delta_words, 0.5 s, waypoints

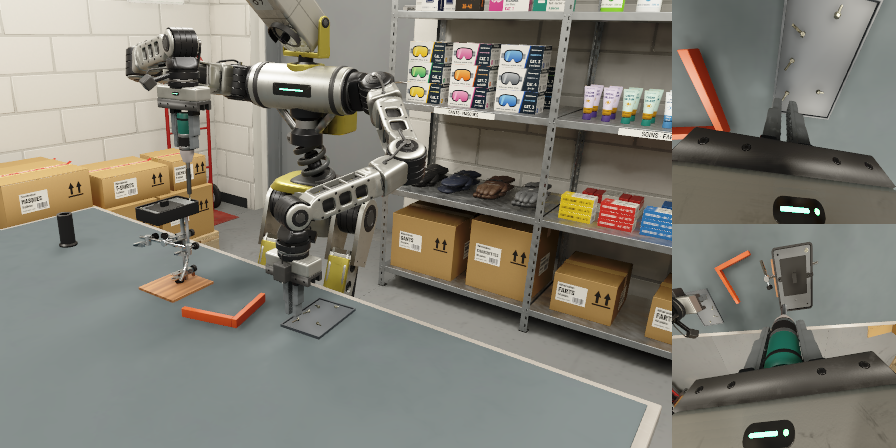R -324 252 1256, -1 100 -1, -88 0 48, 34. L -77 559 1070, 0 100 0, 81 0 -58, 9. Base. Camera 595, 1 33 94, 100 -2 0

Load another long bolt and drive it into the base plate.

R right 2 up 1 away 3 close 34 L right 0 tipaway 0 open 1
